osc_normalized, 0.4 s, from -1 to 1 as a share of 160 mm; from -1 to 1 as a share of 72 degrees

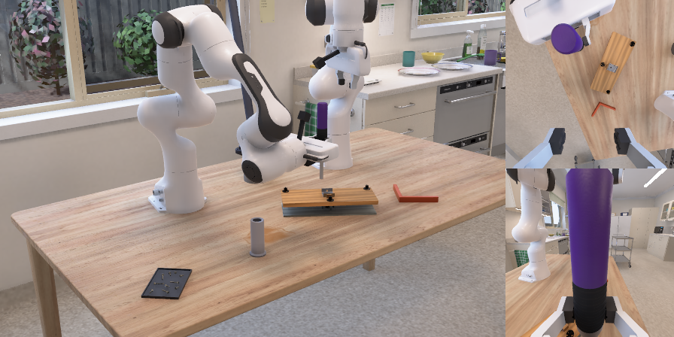R 512 -133 292, -11 99 10, 99 11 0, 30. L 510 -32 449, 0 1 -100, -97 26 1, 55. Camera 1763 -1279 768, -77 55 -31, 59 81 -2

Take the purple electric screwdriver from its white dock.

[-0.002, 0.080, -0.002, 0.002, 0.001, -0.013, 1.00, 0.001, -0.391, -0.029, 0.000, 0.000, 0.000, -0.37]
